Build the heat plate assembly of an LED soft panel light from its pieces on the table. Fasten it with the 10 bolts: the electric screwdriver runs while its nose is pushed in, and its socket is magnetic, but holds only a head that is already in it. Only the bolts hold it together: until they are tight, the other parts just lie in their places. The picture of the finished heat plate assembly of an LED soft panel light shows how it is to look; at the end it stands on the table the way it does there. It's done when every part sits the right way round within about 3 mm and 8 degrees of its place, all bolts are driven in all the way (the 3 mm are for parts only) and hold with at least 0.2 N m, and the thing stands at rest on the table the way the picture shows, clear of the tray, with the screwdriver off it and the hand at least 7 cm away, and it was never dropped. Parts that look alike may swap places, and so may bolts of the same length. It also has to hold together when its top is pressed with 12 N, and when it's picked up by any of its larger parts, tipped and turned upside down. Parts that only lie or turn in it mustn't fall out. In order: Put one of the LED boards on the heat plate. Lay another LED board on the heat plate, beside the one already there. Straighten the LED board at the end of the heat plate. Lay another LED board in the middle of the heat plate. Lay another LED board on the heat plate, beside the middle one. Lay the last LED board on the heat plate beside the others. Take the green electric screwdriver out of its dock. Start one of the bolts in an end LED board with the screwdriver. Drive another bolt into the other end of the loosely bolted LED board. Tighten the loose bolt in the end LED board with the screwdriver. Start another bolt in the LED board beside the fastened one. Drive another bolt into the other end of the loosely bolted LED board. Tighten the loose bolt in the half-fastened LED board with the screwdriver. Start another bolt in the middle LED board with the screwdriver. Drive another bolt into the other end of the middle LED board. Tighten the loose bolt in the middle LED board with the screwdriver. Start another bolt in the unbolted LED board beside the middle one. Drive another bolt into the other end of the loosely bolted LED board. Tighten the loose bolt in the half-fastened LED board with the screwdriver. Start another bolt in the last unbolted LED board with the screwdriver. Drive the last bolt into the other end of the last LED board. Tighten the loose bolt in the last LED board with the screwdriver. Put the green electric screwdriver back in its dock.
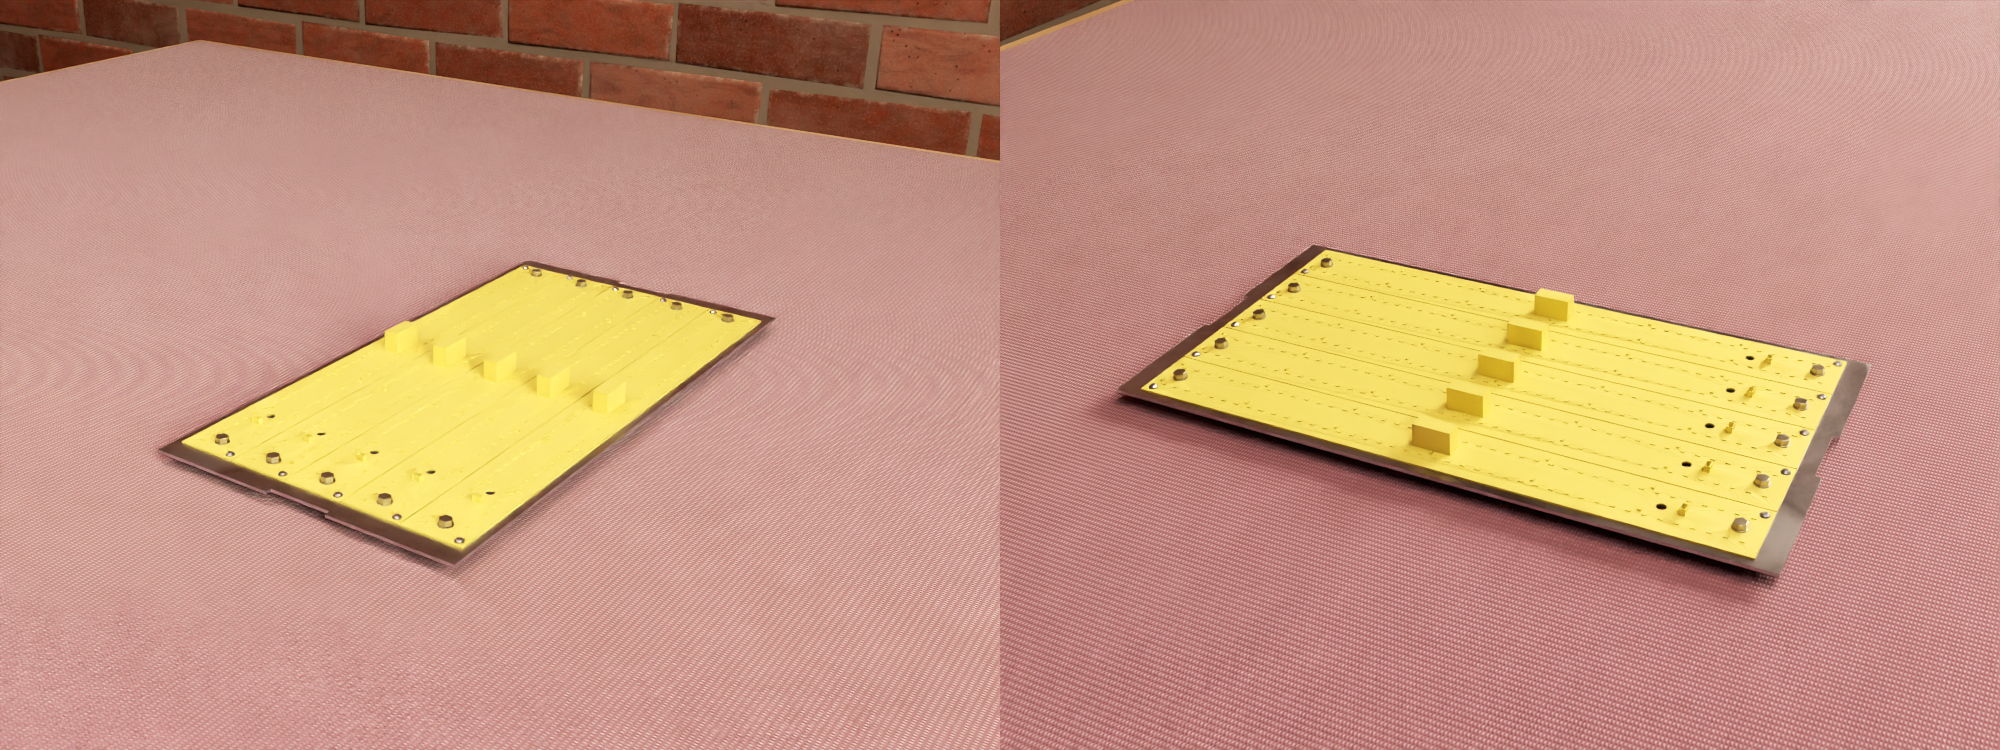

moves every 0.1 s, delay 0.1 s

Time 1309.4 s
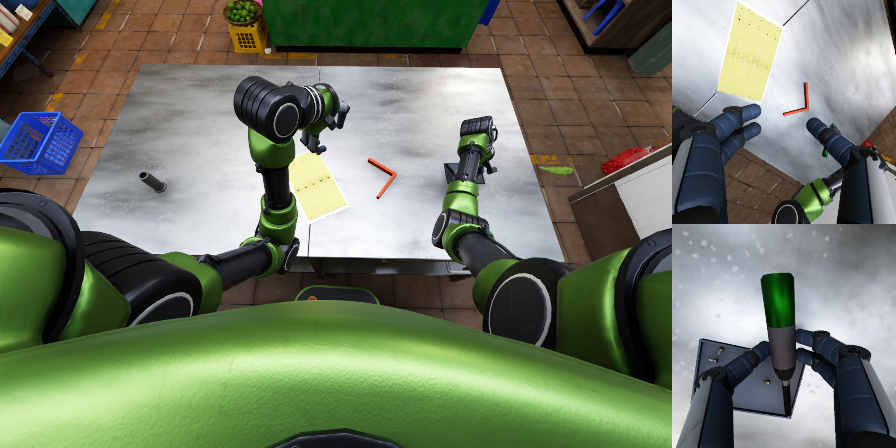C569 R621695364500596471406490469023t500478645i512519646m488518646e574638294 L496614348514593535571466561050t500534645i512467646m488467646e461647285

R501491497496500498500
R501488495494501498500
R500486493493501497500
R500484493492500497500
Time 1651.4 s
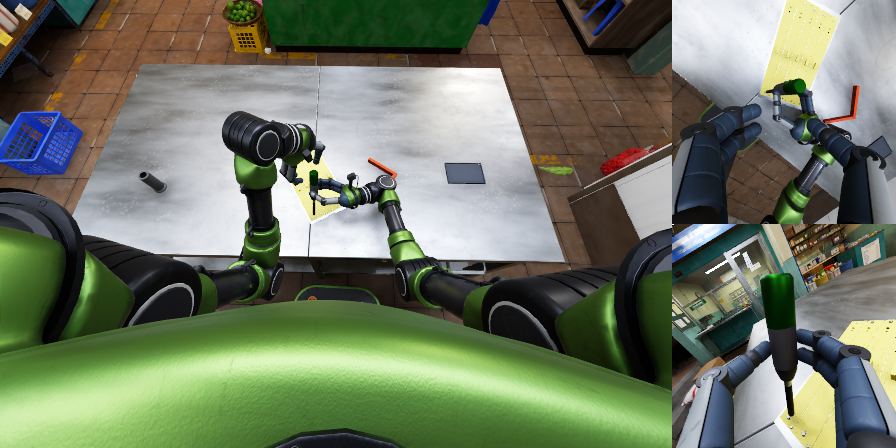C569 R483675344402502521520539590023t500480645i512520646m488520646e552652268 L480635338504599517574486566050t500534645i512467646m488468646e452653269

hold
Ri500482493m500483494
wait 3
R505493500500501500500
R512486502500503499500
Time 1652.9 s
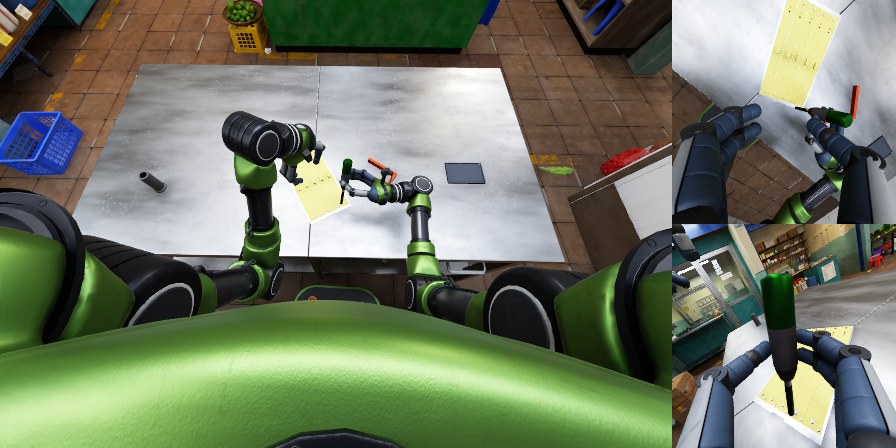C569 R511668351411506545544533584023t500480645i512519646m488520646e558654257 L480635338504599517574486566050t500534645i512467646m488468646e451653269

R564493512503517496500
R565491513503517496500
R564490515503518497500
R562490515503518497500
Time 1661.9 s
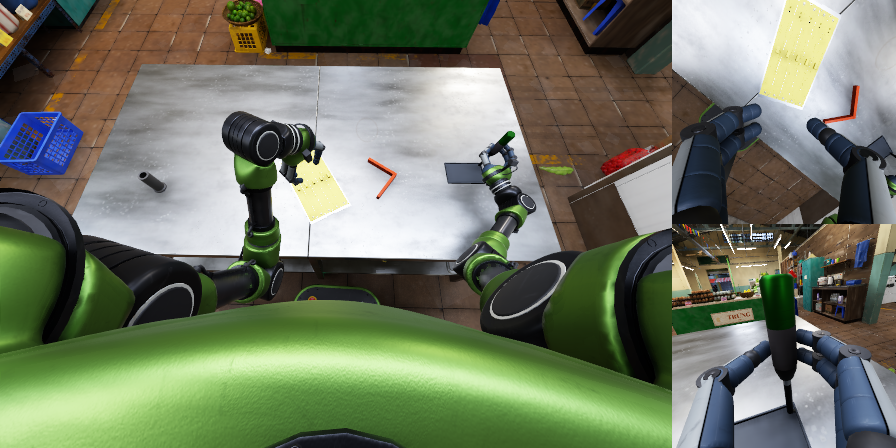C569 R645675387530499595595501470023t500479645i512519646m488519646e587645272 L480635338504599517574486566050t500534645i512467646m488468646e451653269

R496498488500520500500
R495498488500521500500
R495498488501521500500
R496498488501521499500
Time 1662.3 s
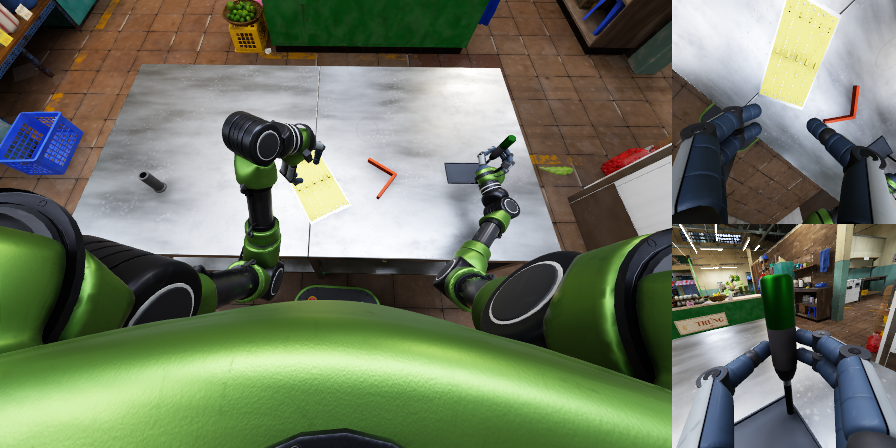C569 R645675383548500587587501452023t500479645i512519646m488519646e576651264 L480635338504599517574486566050t500534645i512467646m488468646e451653269

R496498487500519499500
R496498486500517500500
R497498486500513500500
R498498487500508500500
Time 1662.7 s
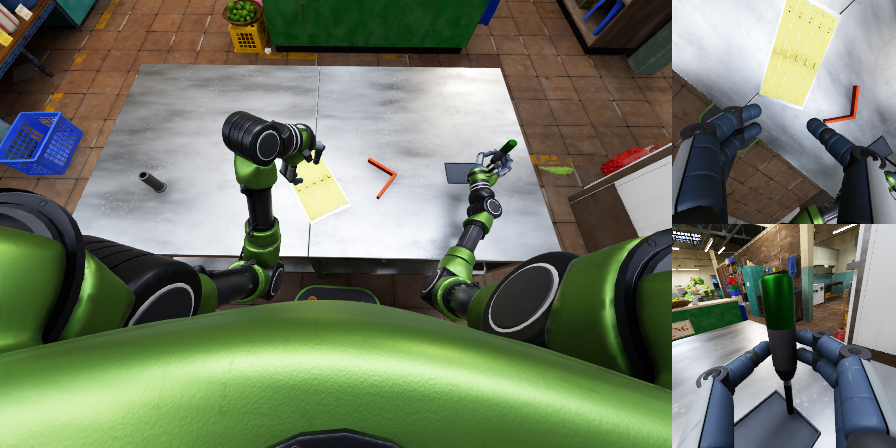C569 R644675378570499572572501431023t500479645i512519646m488519646e568653259 L480635338504599517574486566050t500534645i512467646m488468646e451653269

R499498491500504499500
hold
R499498497
hold
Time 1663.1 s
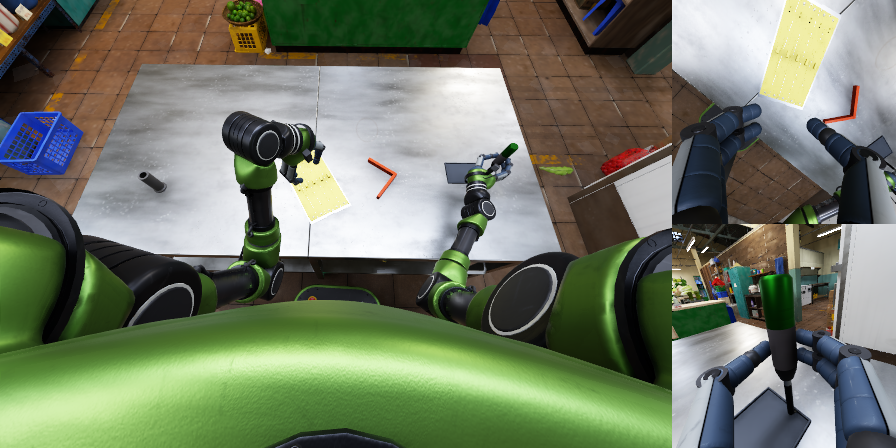C569 R644675375575499567567501425023t500479645i512519646m488519646e566654256 L480635338504599517574486566050t500534645i512467646m488468646e451653269

R499496499
R499493499
R499491499
R499489500
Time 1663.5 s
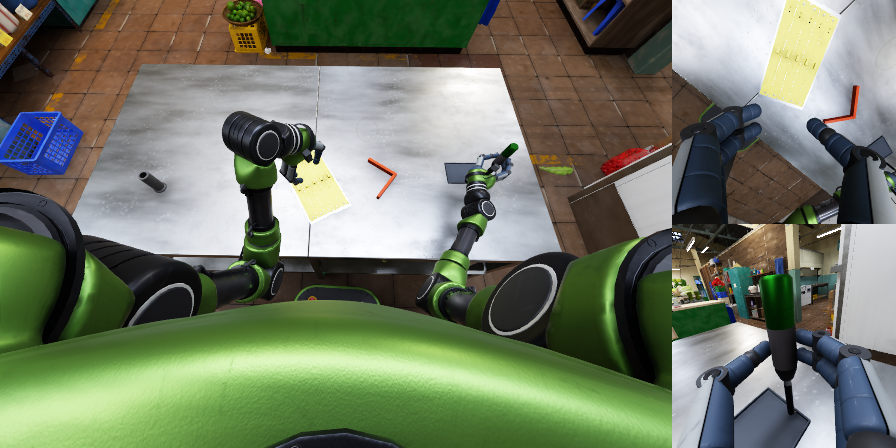C569 R644675375575499566566501425023t500479645i512519646m488519646e566654256 L480635338504599517574486566050t500534645i512467646m488468646e451653269

R499488500
R500487501
R500490500
hold
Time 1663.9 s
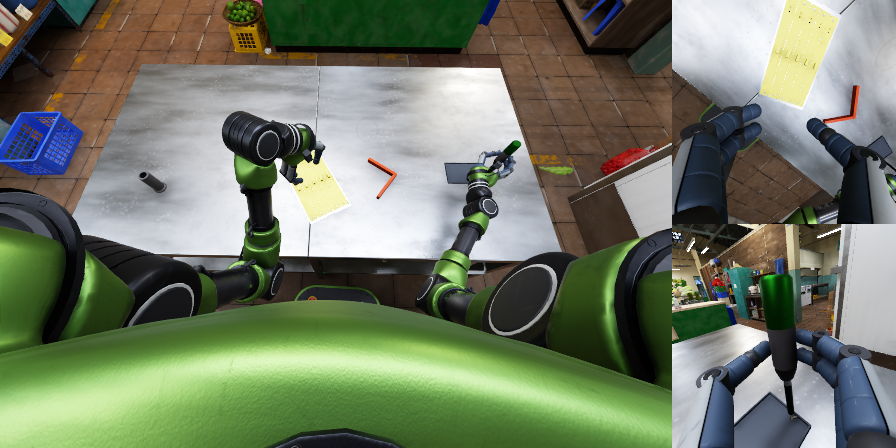C569 R644671375575499567567501425023t500479645i512519646m488519646e565654255 L480635338504599517574486566050t500534645i512467646m488468646e451653269

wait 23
Ri500483494
hold
hold
hold
hold
hold
hold
hold
hold
hold
hold
hold
hold
hold
hold
hold
hold
hold
hold
hold
Rt500521491
hold
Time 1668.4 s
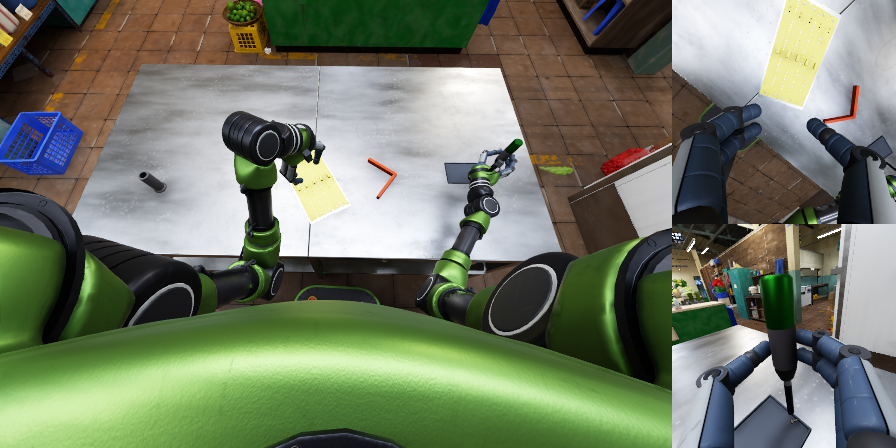C569 R644670375575499567567501425023t500479645i512519646m488519646e565654255 L480635338504599517574486566050t500534645i512467646m488468646e451653269

hold
hold
hold
hold
hold
hold
hold
hold
hold
hold
hold
hold
hold
hold
hold
hold
hold
hold
hold
hold
hold
hold
hold
Rt500521492
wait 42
R499494499500499500500
R499488498500497500500
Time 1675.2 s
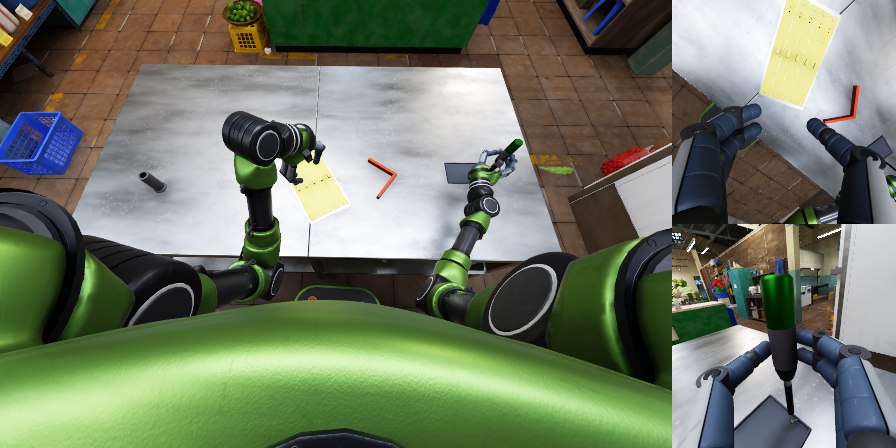C569 R644670375575499567567501425023t500479645i512519646m488520646e565654255 L480635338504599517574486566050t500534645i512467646m488468646e451653269

R500489498500492500500
R501495498500486500500
R503502498500482500500
R503505498500479500500
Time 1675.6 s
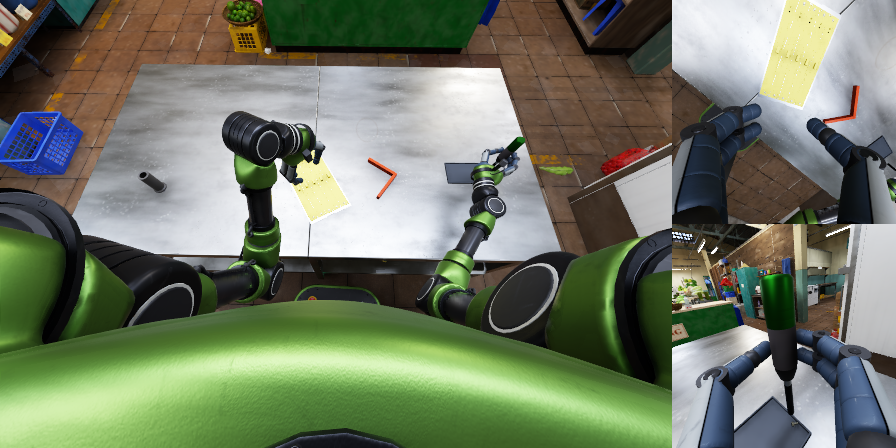C569 R644668375569499572572501431023t500479645i512519646m488520646e566654255 L480635338504599517574486566050t500534645i512467646m488468646e451653269

R503506498499478500500
R503506498499478500500
R503504498499479500500
R503503498500480500500
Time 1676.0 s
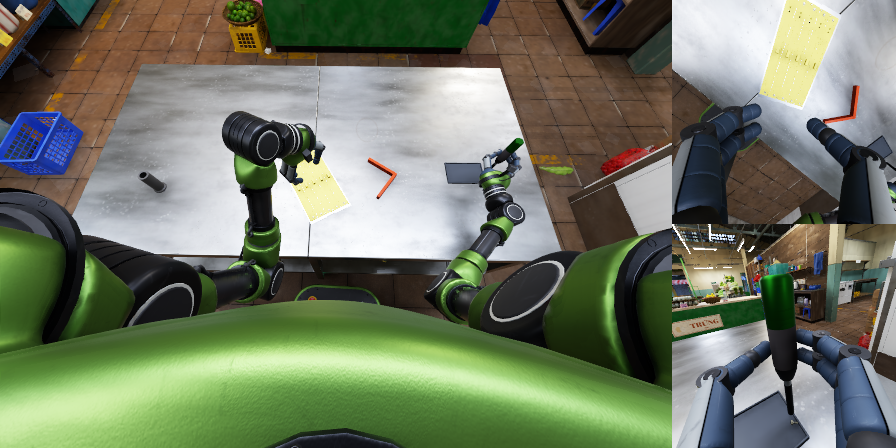C569 R645670375549500587587500451023t500479645i512519646m488520646e572653258 L480635338504599517574486566050t500534645i512467646m488468646e451653269

R503502499500483500500
R502502499500486500500
R501502499499489500500
R500501499499491500500
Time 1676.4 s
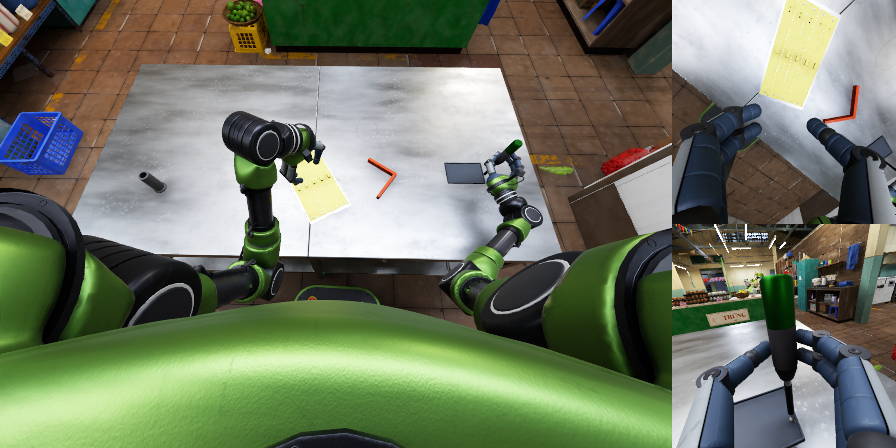C569 R645672375530500595595501470023t500479645i512519646m488520646e581649263 L480635338504599517574486566050t500534645i512467646m488468646e451653269

hold
R500498499500497500500
hold
hold
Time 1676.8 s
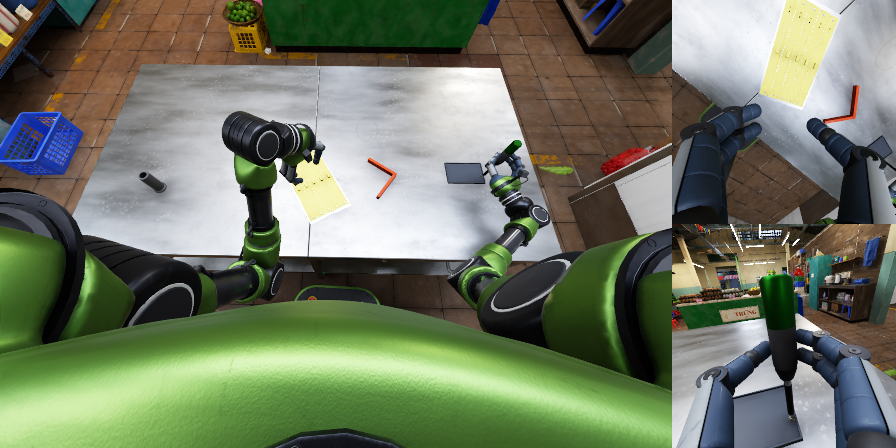C569 R645672375522501598598500478023t500479645i512519646m488520646e585648265 L480635338504599517574486566050t500534645i512467646m488468646e451653269

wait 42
R498500499
R497503499
R497504499
R498504499
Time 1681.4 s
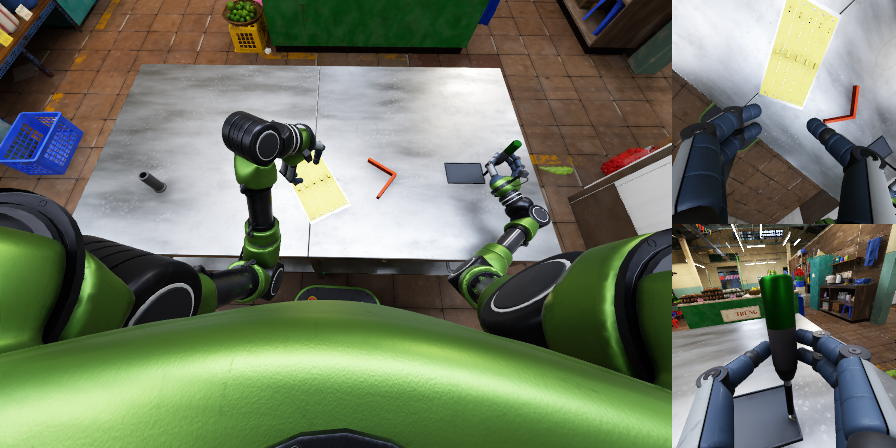C569 R645673375522501598598500478023t500479645i512519646m488520646e585647265 L480635338504599517574486566050t500534645i512467646m488468646e451653269

R499503499
R499502500
R499501500
R499500500
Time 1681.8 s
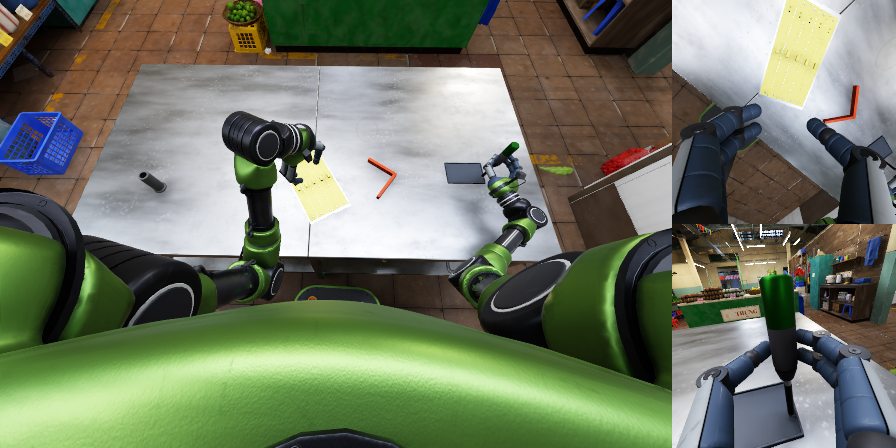C569 R645675375522501598598501478023t500479645i512519646m488520646e586647266 L480635338504599517574486566050t500534645i512467646m488468646e451653269

hold
R499499499
R499499499
R499500499
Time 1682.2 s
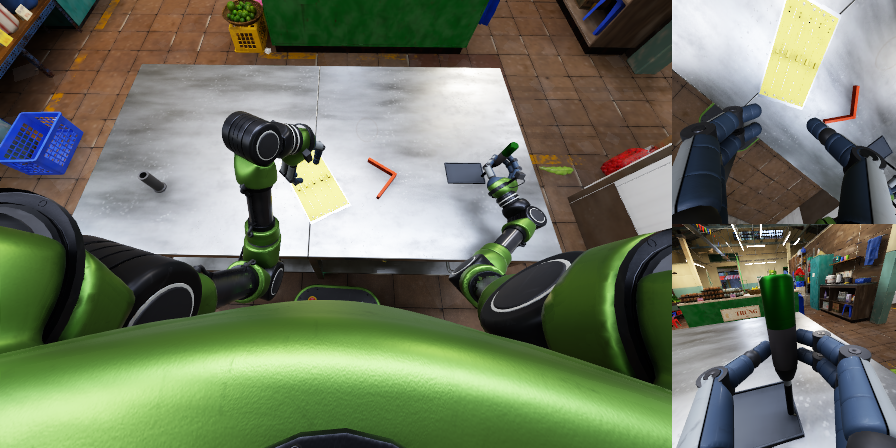C569 R645675375522501598598500478023t500479645i512519646m488520646e586647266 L480635338504599517574486566050t500534645i512467646m488468646e451653269

R499500499
R499498499
hold
hold
hold
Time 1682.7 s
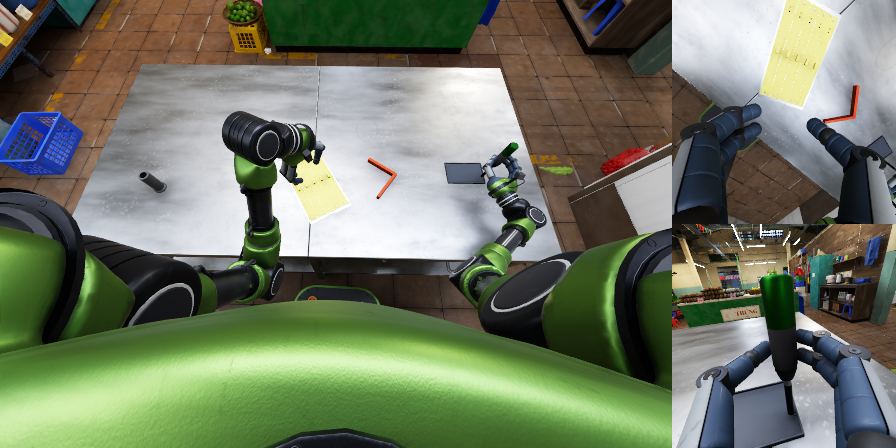C569 R645675375522501598598501478023t500479645i512519646m488520646e586647266 L480635338504599517574486566050t500534645i512467646m488468646e451653269

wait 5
R498499499500503500500
R498499499500508500500
R496499499500513500500
R496499499500517500500
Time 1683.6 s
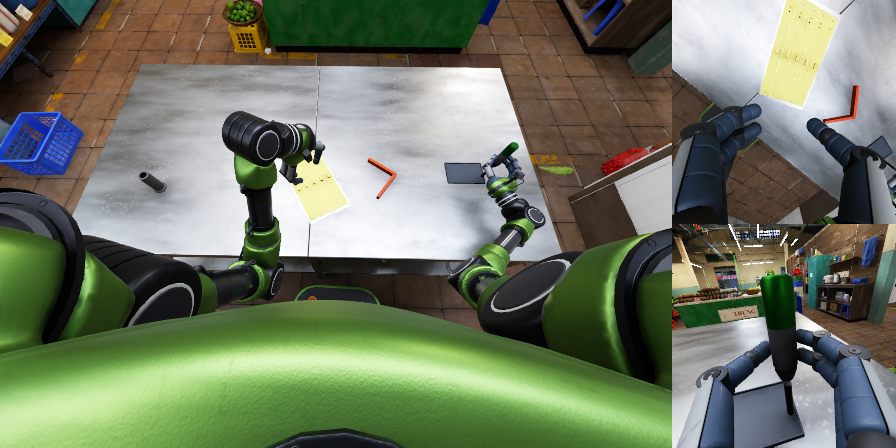C569 R645675375523501597597501477023t500479645i512520646m488519646e584648265 L480635338504599517574486566050t500534645i512467646m488468646e451653269

R495499500500518500500
R496499500501519500500m500483493
R496499500501518500500
R496499500500516500500
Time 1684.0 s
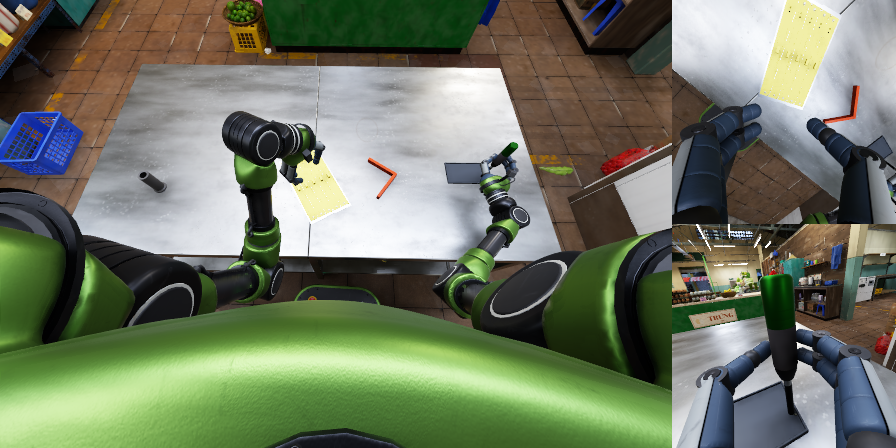C569 R645675376544501590590501456023t500479645i512519646m488520646e576651261 L480635338504599517574486566050t500534645i512467646m488468646e451653269

R497499500500511500500
R497499499500506500500
hold
R499498499
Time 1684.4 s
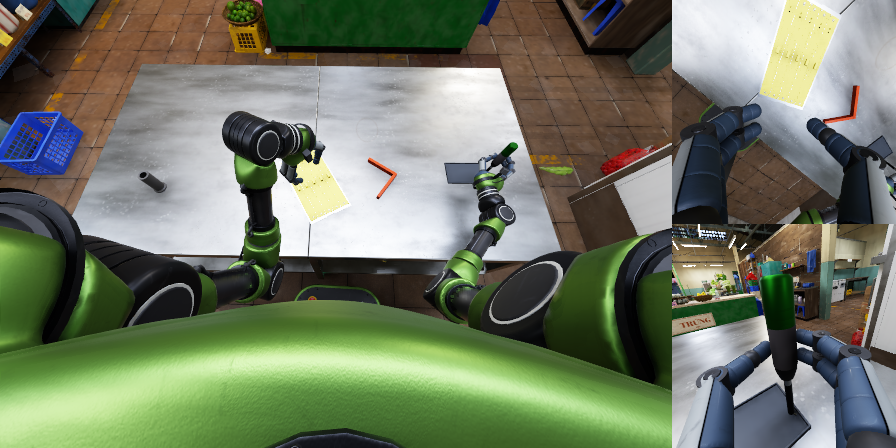C569 R644675376557501582582501443023t500479645i512519646m488520646e571653258 L480635338504599517574486566050t500534645i512467646m488468646e451653269

R499496500
R499494500
R499491499
R499489499
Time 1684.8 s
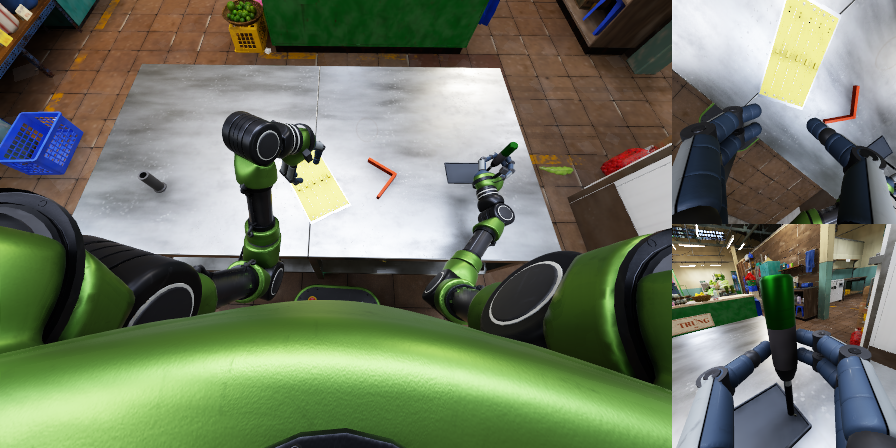C569 R644675376557501582582501443023t500479645i512519646m488520646e570653258 L480635338504599517574486566050t500534645i512467646m488468646e451653269

R500487498
R500486498
R500488498
hold
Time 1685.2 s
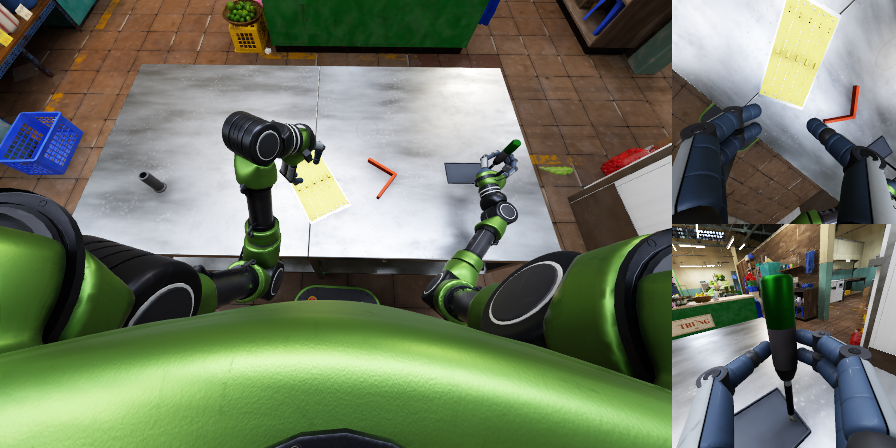C569 R644671375557501582582501443023t500479645i512519646m488520646e570653257 L480635338504599517574486566050t500534645i512467646m488468646e451653269

hold
hold
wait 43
R499497499
R499493499500499500500
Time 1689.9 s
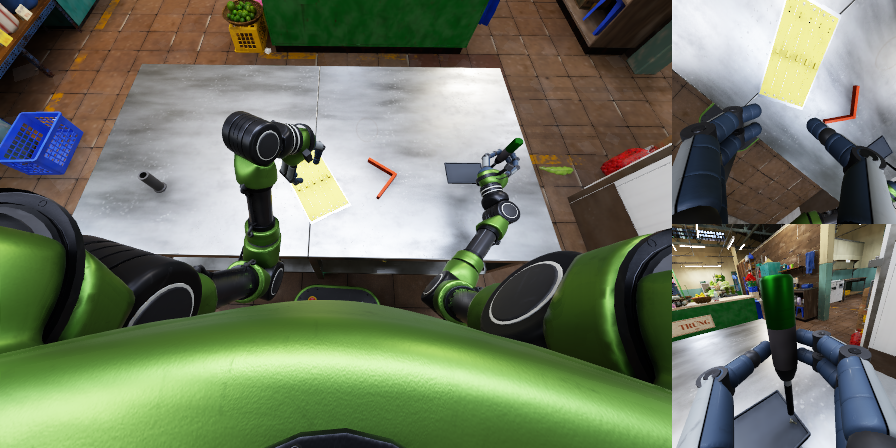C569 R644670375557501582582501443023t500479645i512519646m488520646e569653257 L480635338504599517574486566050t500534645i512467646m488468646e451653269

R499490500500497500500
R500494499501493500500
R501502499501489499500
R501509498501487499500
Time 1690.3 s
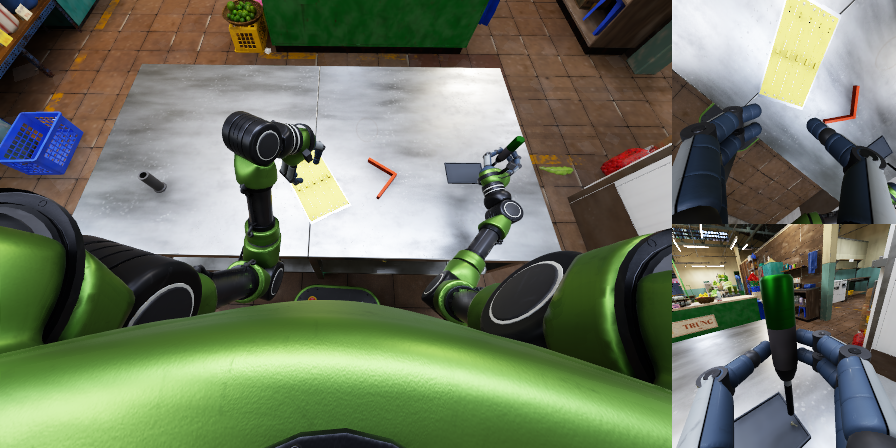C569 R644668376554501584584501446023t500479645i512519646m488520646e570653257 L480635338504599517574486566050t500534645i512467646m488468646e451653269

R501510498500488500500m500483494
R501508498500490500500
R500505498500493500500
hold
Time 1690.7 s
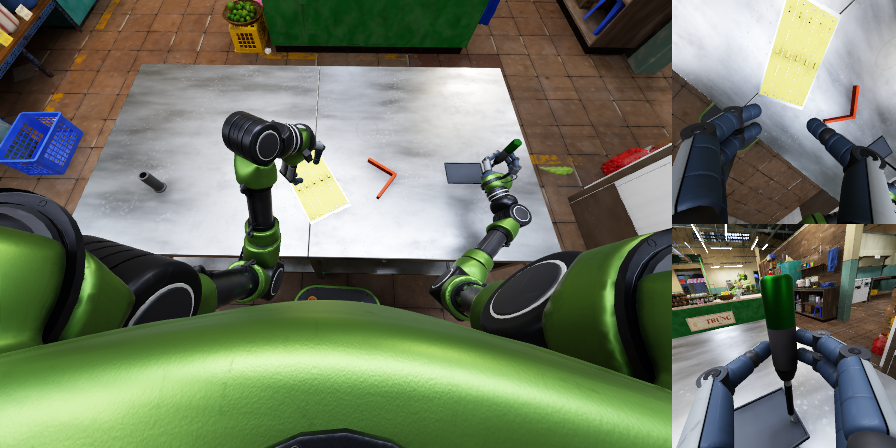C569 R644671375542500591591501458023t500479645i512519646m488520646e575652260 L480635338504599517574486566050t500534645i512467646m488468646e451653269

R499500499500498500500
hold
hold
hold
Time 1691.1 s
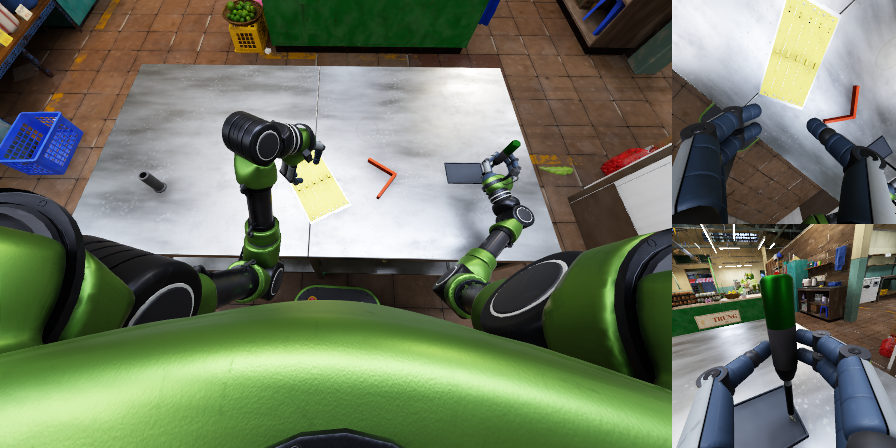C569 R644672375539500592592501461023t500479645i512519646m488520646e577651261 L480635338504599517574486566050t500534645i512467646m488468646e451653269

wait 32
R499500499
R499502499
R498503499
R498504499
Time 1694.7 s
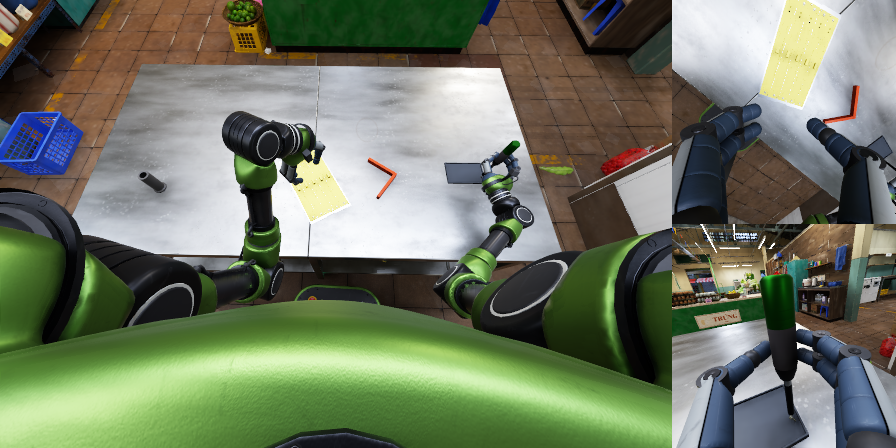C569 R644673375539500592592501461023t500479645i512519646m488520646e577651261 L480635338504599517574486566050t500534645i512467646m488468646e451653269

hold
R499501499
R499500499
R499500498
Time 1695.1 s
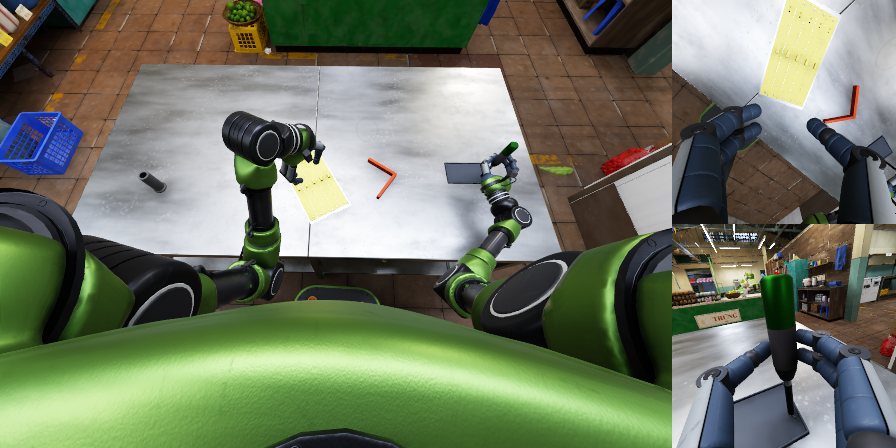C569 R644674375539500592592501461023t500479645i512519646m488520646e577651261 L480635338504599517574486566050t500534645i512467646m488468646e451653269

R499500498
R499500498
hold
R499500499
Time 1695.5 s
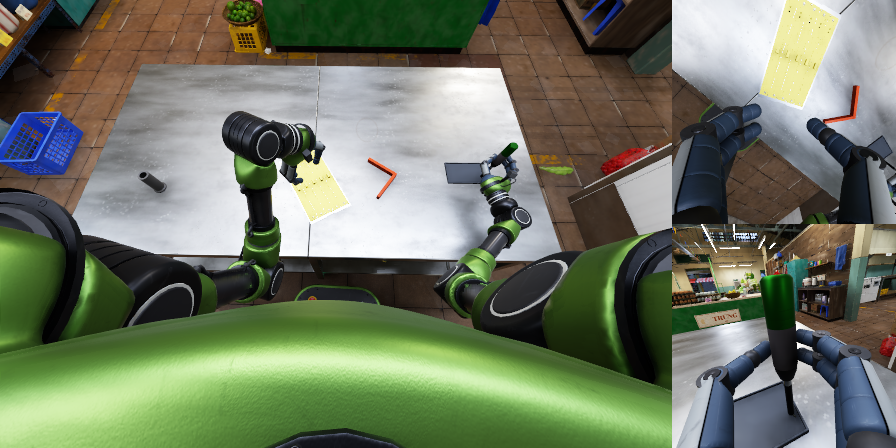C569 R644675375539500592592501461023t500479645i512519646m488520646e577651261 L480635338504599517574486566050t500534645i512467646m488468646e451653269

hold
R499500499
hold
R499498499
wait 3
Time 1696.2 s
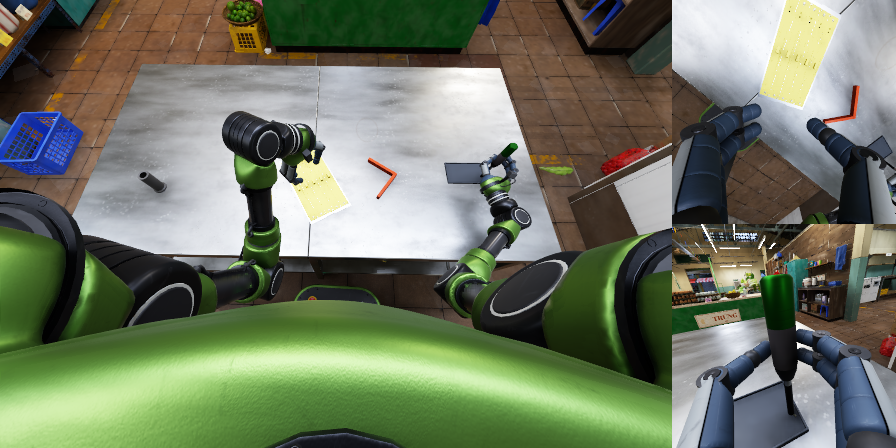C569 R644675375539500592592501461023t500479645i512519646m488520646e577651261 L480635338504599517574486566050t500534645i512467646m488468646e451653269

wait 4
R499498499500502500500
R498499499500506500500
R498499500500512500500
R497499501500516500500
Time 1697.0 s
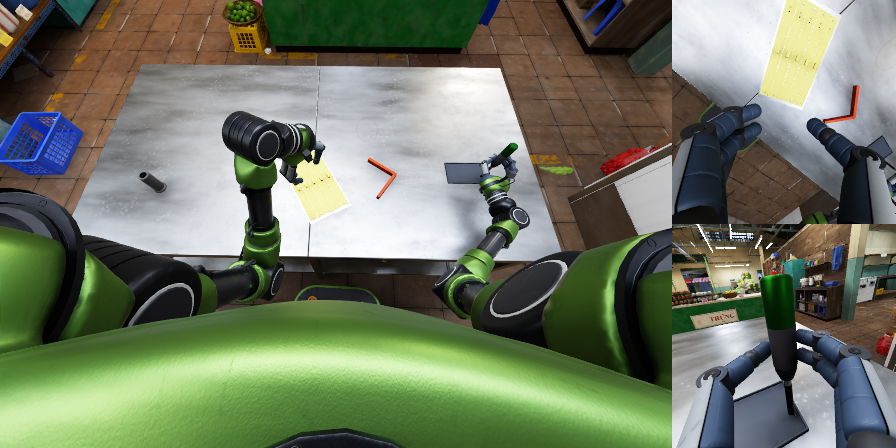C569 R644675375542500591591501458023t500479645i512519646m488520646e576651261 L480635338504599517574486566050t500534645i512467646m488468646e451653269

R497499501500518500500
R497499501500517500500
R498499500500515500500
hold
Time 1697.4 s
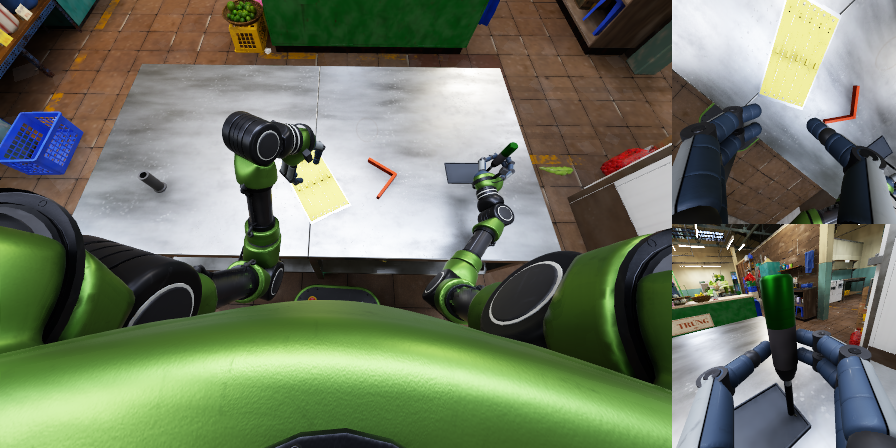C569 R644675376559501581581501441023t500480645i512519646m488520646e570653258 L480635338504599517574486566050t500534645i512467646m488468646e451653269

hold
Ri500482493
R499498499
R499495499
R499493499
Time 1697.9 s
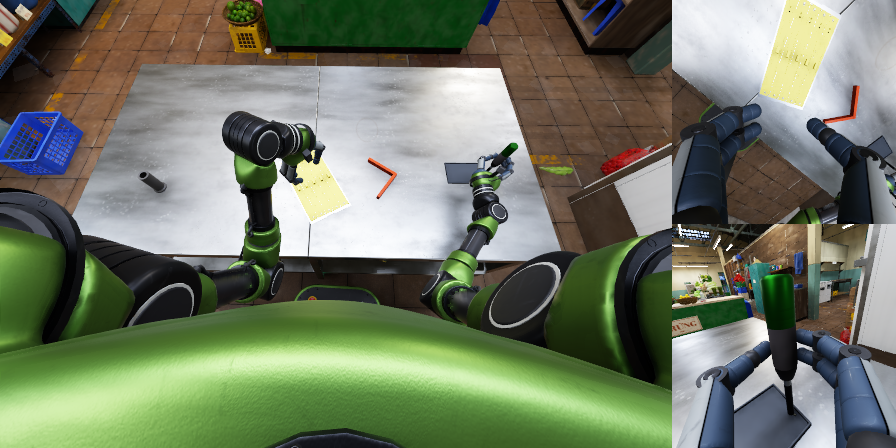C569 R644675375564501577577501436023t500479645i512519646m488520646e568653257 L480635338504599517574486566050t500534645i512467646m488468646e451653269

R500489499
R499487499
R498486499
R498487499
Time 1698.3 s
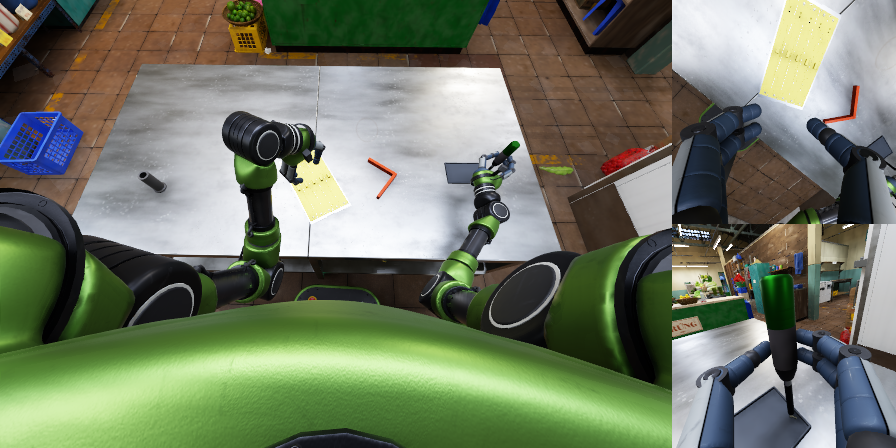C569 R644673375564501577577501436023t500479645i512519646m488520646e568654256 L480635338504599517574486566050t500534645i512467646m488468646e451653269

hold
R499495499
hold
hold
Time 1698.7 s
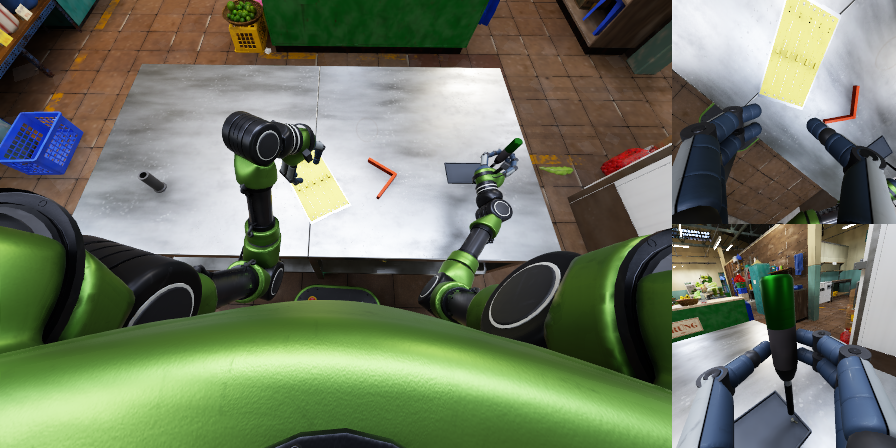C569 R644670375564501577577501436023t500479645i512519646m488520646e567654256 L480635338504599517574486566050t500534645i512467646m488468646e451653269

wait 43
R499495500499500500500
R500488503497499500500
R499486508493497499500
R498488515488494499500
R497495519483491499500
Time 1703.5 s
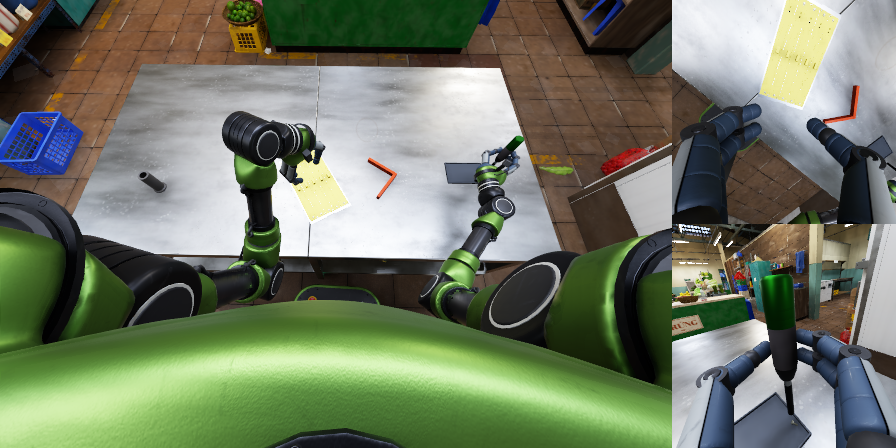C569 R644668377563503578578499437023t500479645i512519646m488520646e568654256 L480635338504599517574486566050t500534645i512467646m488468646e451653269

R497499522480490499500
R497502522478490500500
R496503523478490500500
R495505523478490500500
